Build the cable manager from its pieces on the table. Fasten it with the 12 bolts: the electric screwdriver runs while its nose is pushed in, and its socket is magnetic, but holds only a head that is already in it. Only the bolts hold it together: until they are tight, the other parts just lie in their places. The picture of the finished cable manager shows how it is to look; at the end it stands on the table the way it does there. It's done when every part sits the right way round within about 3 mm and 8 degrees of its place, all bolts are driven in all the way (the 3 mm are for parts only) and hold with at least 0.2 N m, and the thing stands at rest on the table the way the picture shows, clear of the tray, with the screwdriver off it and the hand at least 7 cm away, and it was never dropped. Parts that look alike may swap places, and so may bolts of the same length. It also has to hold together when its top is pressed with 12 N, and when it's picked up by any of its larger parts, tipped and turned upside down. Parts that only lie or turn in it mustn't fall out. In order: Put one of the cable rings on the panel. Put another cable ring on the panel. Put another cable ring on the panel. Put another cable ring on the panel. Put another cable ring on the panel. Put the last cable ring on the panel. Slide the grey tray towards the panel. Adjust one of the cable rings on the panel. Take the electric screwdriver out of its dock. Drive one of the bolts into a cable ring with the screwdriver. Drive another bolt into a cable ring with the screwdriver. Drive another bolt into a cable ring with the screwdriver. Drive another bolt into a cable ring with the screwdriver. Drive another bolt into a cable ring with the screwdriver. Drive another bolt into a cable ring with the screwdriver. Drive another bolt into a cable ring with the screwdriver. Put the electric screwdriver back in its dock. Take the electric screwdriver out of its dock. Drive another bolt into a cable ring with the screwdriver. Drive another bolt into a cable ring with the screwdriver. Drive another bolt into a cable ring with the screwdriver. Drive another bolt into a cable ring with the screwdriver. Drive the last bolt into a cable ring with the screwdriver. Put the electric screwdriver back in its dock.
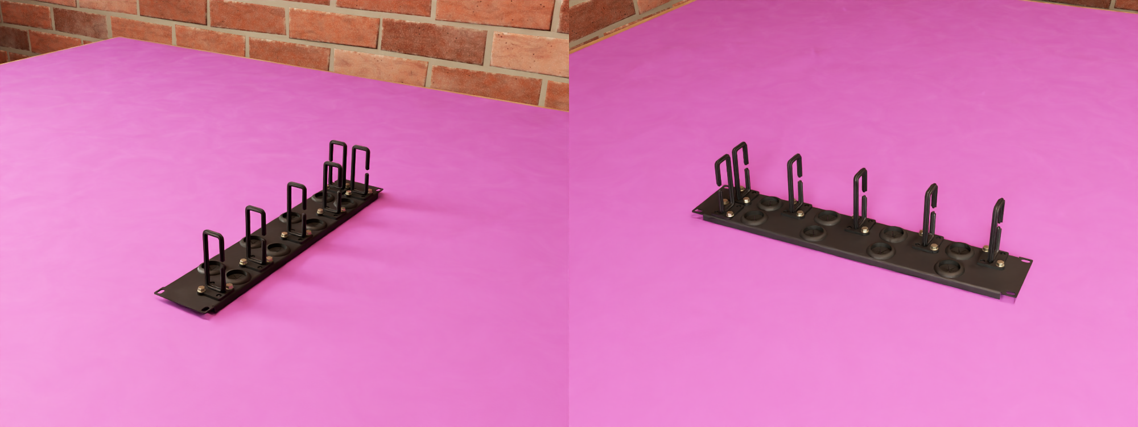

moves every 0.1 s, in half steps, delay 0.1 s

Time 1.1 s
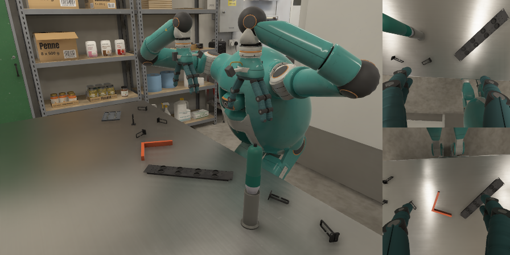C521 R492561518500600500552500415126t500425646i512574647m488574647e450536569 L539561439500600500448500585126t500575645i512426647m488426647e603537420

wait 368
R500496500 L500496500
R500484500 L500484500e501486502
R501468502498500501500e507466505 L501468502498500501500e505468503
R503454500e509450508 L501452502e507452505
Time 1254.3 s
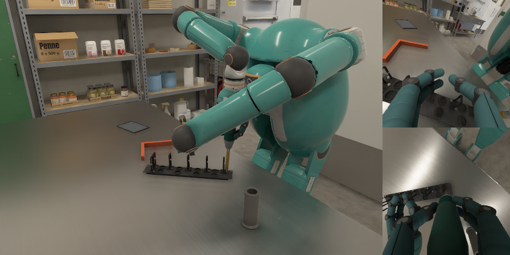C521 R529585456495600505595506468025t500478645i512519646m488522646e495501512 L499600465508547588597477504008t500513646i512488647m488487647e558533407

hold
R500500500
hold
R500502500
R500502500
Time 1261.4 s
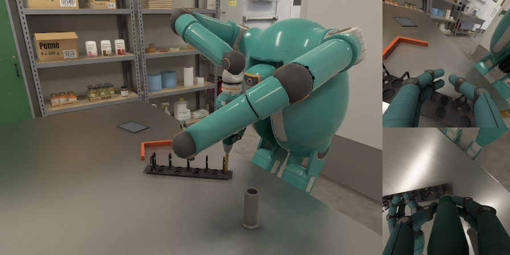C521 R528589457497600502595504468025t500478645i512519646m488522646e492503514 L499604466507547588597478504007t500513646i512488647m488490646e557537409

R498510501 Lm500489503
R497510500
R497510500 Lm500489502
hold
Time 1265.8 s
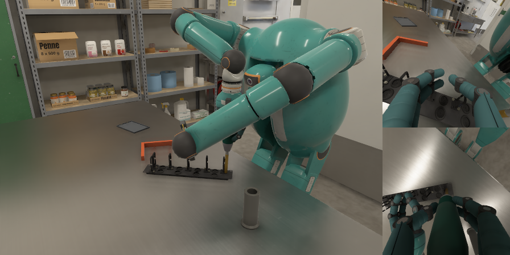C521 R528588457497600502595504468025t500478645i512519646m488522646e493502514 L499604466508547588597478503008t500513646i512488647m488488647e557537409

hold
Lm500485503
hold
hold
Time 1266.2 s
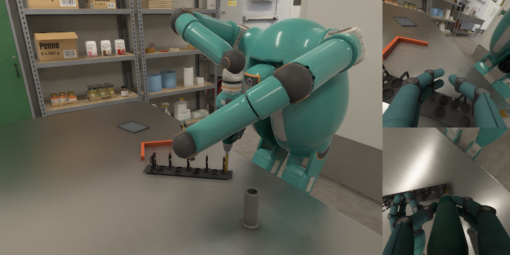C521 R528588457497600502595504468025t500478645i512519646m488522646e493502514 L500604466508547588597477503008t500513646i512488647m488488646e557537409

hold
hold
hold
Lm500485504
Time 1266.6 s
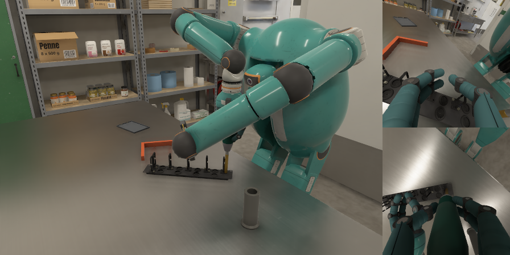C521 R528588457497600502595504468025t500478645i512519646m488522646e493502514 L500604466508547588597477503008t500513646i512488647m488488646e557537409

hold
hold
hold
hold
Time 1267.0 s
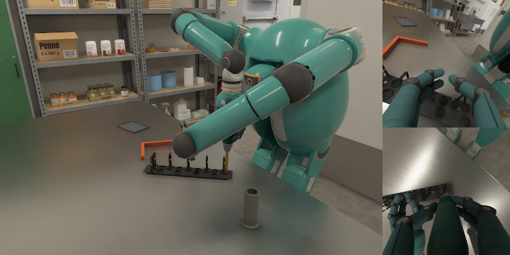C521 R528588457497600502595504468025t500478645i512519646m488522646e493502514 L500604466508547588597477503008t500513646i512488647m488488646e557537409

hold
hold
hold
hold
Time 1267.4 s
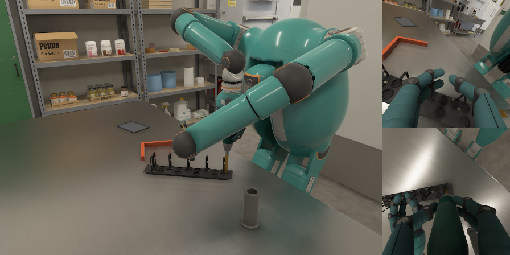C521 R528588457497600502595504468025t500478645i512519646m488522646e493502514 L500604466508547588597477503008t500513646i512488647m488488646e557537408

hold
Rt500524490i500486495m500478492
Rt500518493i500491497m500483494
Rt500512496i500495499m500487496
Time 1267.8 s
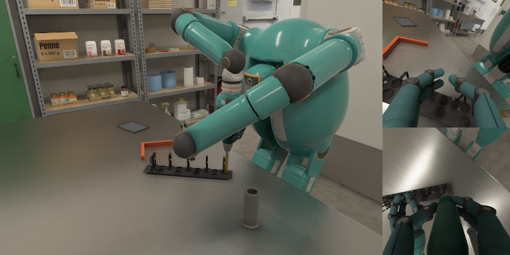C521 R528588457497600502595504468026t500478645i512519646m488522646e493502514 L500604466508547588597477503008t500513646i512488647m488488646e557537408

Rt500509498i500497500m500490497
R497502500t500506499i500499500m500492498
R499504498502500499500t500505499i500499500m500493498 Lm500485505
R499506498503500497500t500504499i500501500m500495499
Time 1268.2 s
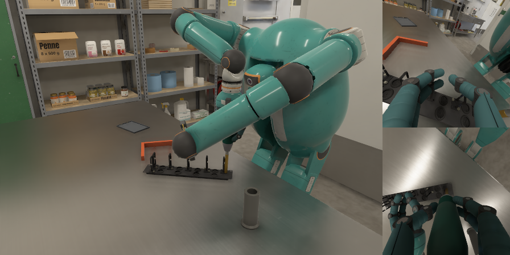C521 R528588457497600502595504468027t500477646i512520647m488523646e493502514 L500604466508547588597477503008t500513646i512488647m488488647e557537408

R500506497t500504499m500496499
R500506497t500503499 Lm500485504
Rm500496499
Rm500497500 Lm500485503
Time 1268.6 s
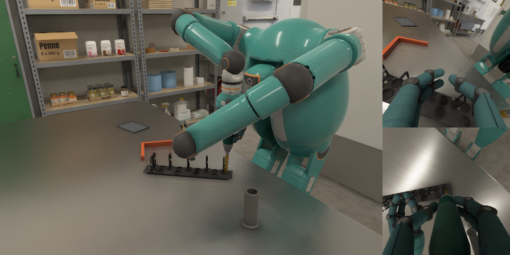C521 R528589456497600503595503468028t500477645i512521647m488523646e493503513 L500604466508547588597478503008t500513646i512488647m488488647e557536408

Rt500502500
hold
hold
hold
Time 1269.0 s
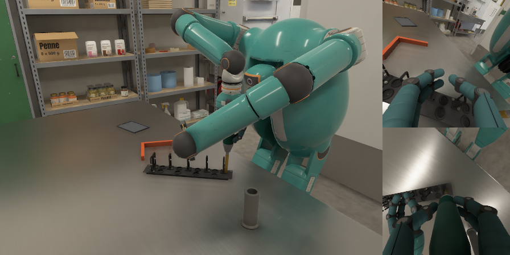C521 R528589456498600503595503468029t500477646i512521647m488524647e493503513 L500604466508547588597478503008t500513646i512488647m488488647e557537408

hold
hold
hold
Ri500501500
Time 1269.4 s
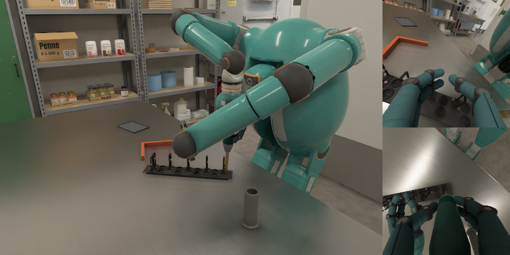C521 R528589456498600503595503468029t500477646i512521647m488524647e493503513 L500604466508547588597478503008t500513646i512488647m488488647e557537408

hold
Rt500501499
Lm500484503
Ri500499500
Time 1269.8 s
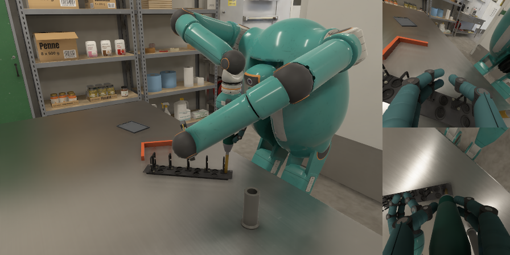C521 R528589456498600503595503468029t500476645i512522647m488524647e493503513 L500604466508547588597478503008t500513646i512488647m488488647e557537408

Rt500502500
hold
hold
hold
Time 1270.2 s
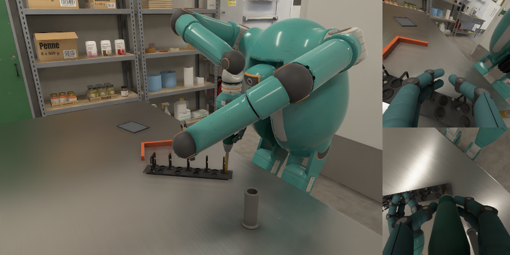C521 R528589456498600503595503468029t500476645i512522647m488523647e493503513 L500604466508547588597477503008t500513646i512488647m488488647e557537408

hold
Rt500504499i500498499m500496499
Rt500512496i500492498m500489497
Rt500522492i500484495m500482494 Lm500485503
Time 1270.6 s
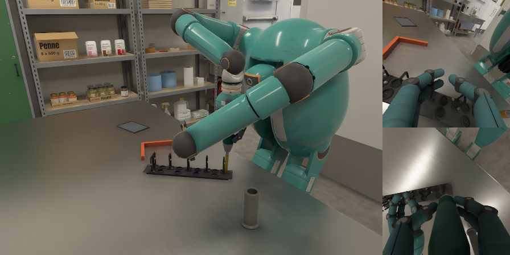C521 R528589456497600503595503468028t500477645i512521646m488523646e493503513 L500604466508547588597477503008t500513646i512488647m488488646e557537408

Rt500528487i500479492m500476491
R497506500t500522491i500484494m500481493
Rt500508497i500494498m500493498
Rt500498500i500501500m500501500 Lm500485504
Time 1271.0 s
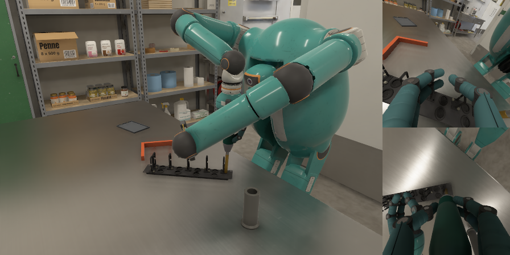C521 R528589456498600503595503468026t500478645i512520646m488523646e493503513 L500604466508547588597477503008t500513646i512488647m488488646e557537408

Rt500497500i500503500m500502500
Rt500496500i500504500m500503500
hold
R500504500m500502500
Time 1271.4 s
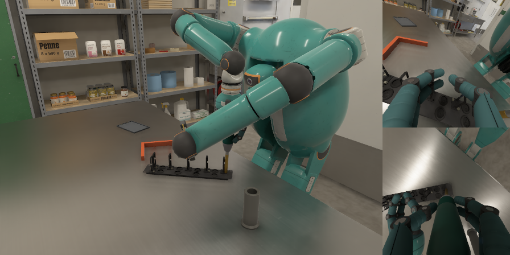C521 R528589456498600503595503468033t500474645i512524646m488525646e493503513 L500604466508547588597477503008t500513646i512488647m488488646e557537408

R499502498498500501500i500502500m500501500
R499502498496500501500
R497502497496500501500
hold
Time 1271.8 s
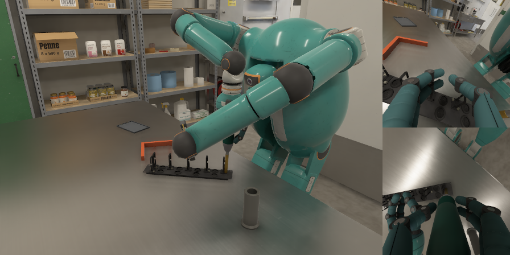C521 R528589456497600501595503468036t500473645i512526646m488527646e493503514 L500604466508547588597477503008t500513646i512488647m488488646e557537408

hold
R498502501t500502500i500497500m500497500 Lm500485505
Rt500504500i500496500m500495500
Ri500496500
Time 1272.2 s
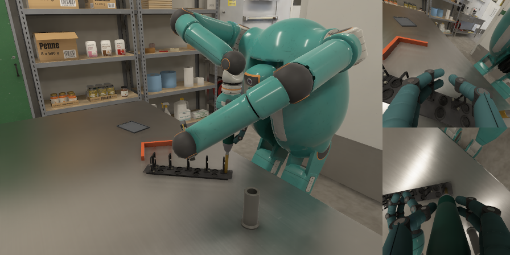C521 R528589456497600501595503468034t500474645i512525646m488525646e493503514 L500604466508547588597477503008t500513646i512488647m488488647e557537408

Rt500504500i500496500m500496500 Lm500485504
Ri500497499m500497499
Rt500514496i500489497m500489497
Rt500524490i500481493m500481493
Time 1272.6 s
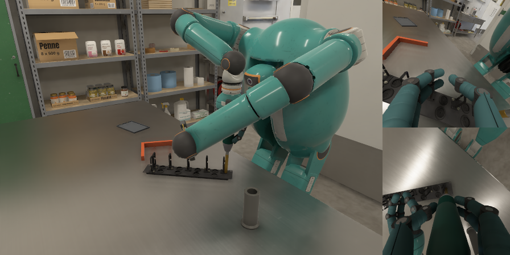C521 R528589456497600501595503468030t500476645i512523646m488523647e492503514 L500604466508547588597478503008t500513646i512488647m488488647e557536408

Rt500527487i500479492m500479492 Lm500485503
Rt500528487i500478492m500477492
hold
Rt500527488
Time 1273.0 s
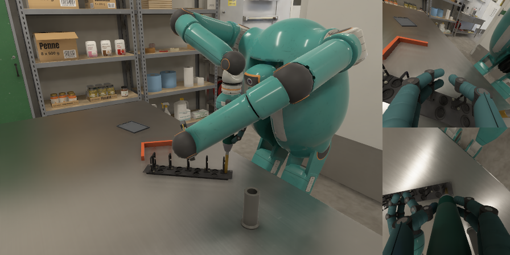C521 R528589456497600501595503468027t500478645i512521646m488522646e492503514 L500604466508547588597478503008t500513646i512488647m488488647e557536408

hold
hold
hold
Lm500485503
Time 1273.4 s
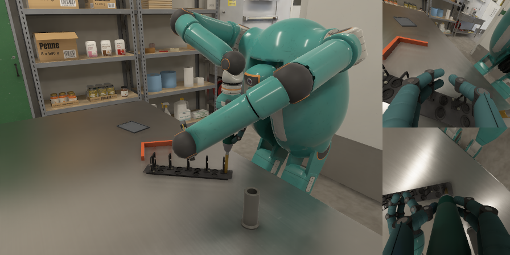C521 R528589456497600501595503468027t500478645i512521646m488522646e492503514 L500604466508547588597478503008t500513646i512488647m488488647e557536408

hold
hold
hold
hold
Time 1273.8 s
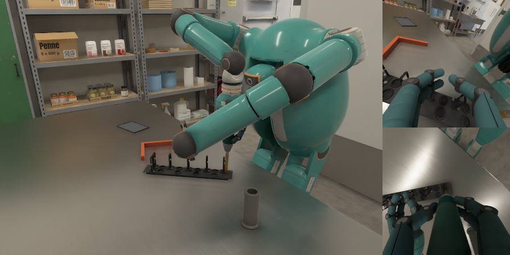C521 R528589456497600501595503468027t500478645i512521646m488522646e492503514 L500604466508547588597477503008t500513646i512488647m488488647e557537408

hold
hold
hold
hold
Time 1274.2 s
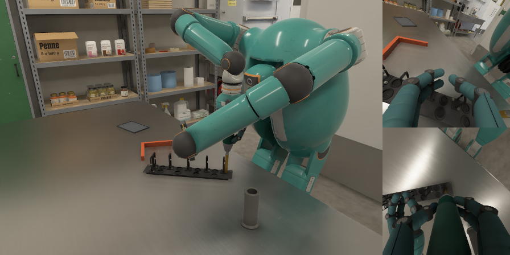C521 R528589456497600501595503468027t500478645i512521646m488522646e492503514 L500604466508547588597477503008t500513646i512488647m488488646e557537408

hold
hold
hold
hold
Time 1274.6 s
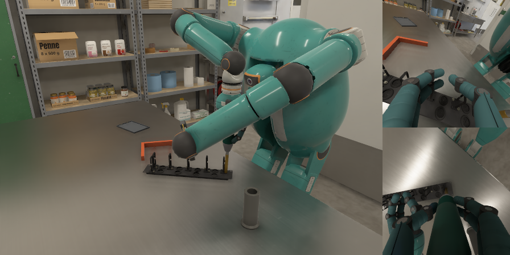C521 R528589456497600501595503468027t500478645i512521646m488522646e492503514 L500604466508547588597477503008t500513646i512488647m488488646e557537408

hold
hold
hold
hold
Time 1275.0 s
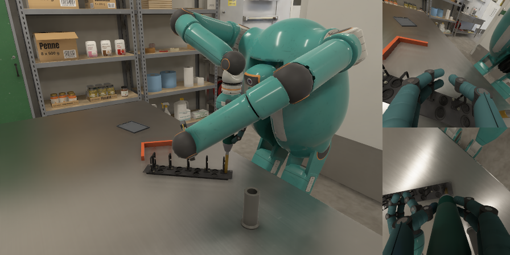C521 R528589456497600501595503468027t500478645i512521646m488522646e492503514 L500604466508547588597477503008t500513646i512488647m488488646e557537408

R499500498
R499496498
R500490497 Lm500484504
R502478499m500478491
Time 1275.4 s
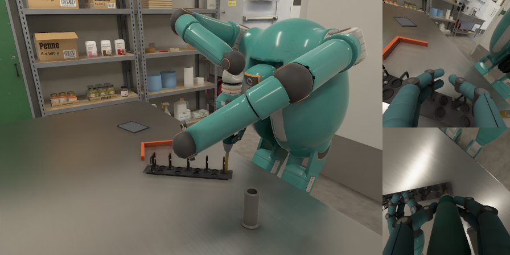C521 R528589456497600501595503468027t500478645i512521646m488522646e493503514 L500604466508547588597477503008t500513646i512488647m488488646e557537408

R503462497
R503450497
R502446496 L499506498
R502448496 L497502500
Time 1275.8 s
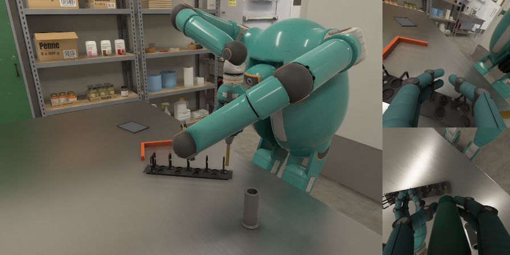C521 R529581456497600501595504468027t500478645i512521646m488521646e493499515 L500604466508547588597477503008t500513646i512488647m488488647e557536408

R503458497 L496492498
R503472497 L497482500m500486503
R502486499 L497476500m500490502
L498482501m500505499
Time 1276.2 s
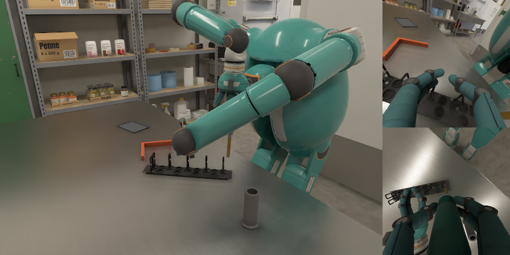C521 R530573455497600501595503468027t500478645i512521646m488521646e494494516 L499602466508547588597477504014t500513646i512488647m488475650e558535408

L500490500m500512497
Lm500512497
Lm500508498
L500502500m500504499
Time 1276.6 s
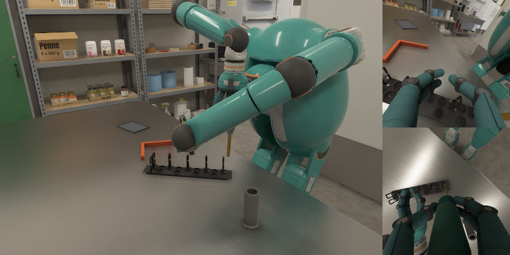C521 R530573455497600501595503468027t500478645i512521646m488521646e494494516 L499599466508547588597477504009t500513646i512488647m488486647e558533407

hold
hold
hold
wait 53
R495498509500496500500
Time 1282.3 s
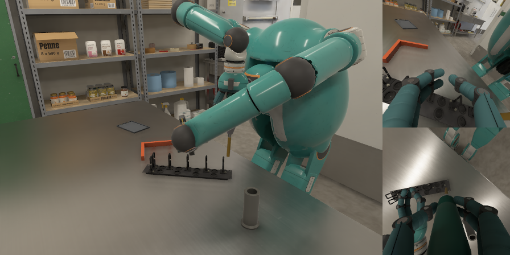C521 R530573455497600501595503468027t500478645i512521646m488521646e494494516 L499600466508547588597477504008t500513646i512488647m488487647e558533407

R487498521500490500500
R476500540500484500500e475492536
R465500558502476499500
R456498570502470499500
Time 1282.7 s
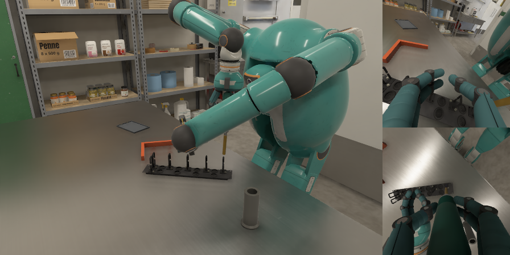C521 R526574461497600501597503477027t500478645i512521646m488521646e491493520 L499600466508547588597477504008t500513646i512488647m488487647e558533407

R450492578502464499500
R447494580502462499500
R444498580502462499500
R439496576503462500500e472500595
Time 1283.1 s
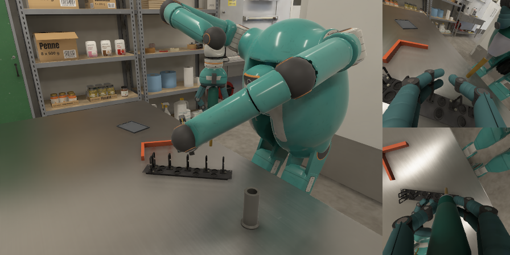C521 R515573478498600500600502503026t500478645i512521646m488521646e482493537 L499600466508547588597477504008t500513646i512488647m488487647e558533407

R435492575503462500500
R432492574502460499500
R433496573503460497500
R429496571502460499500e498504595
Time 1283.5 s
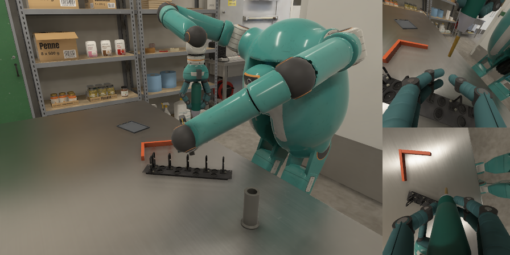C521 R501572494498600500595501532026t500478645i512521646m488521646e476495559 L499600466508547588597477504008t500513646i512488647m488487647e558533407

R426494571502462499500
R424492571502462499500
R424488568501462502500
R427494568501464502500
